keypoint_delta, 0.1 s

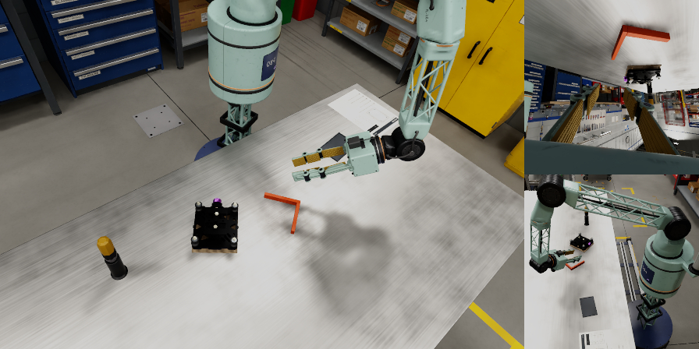R 208 848 750, -89 45 1, -8 -14 -99, 62. Base. Camera 1011, 7 76 64, 100 -9 0

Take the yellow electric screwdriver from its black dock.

R452481464527523522502519527
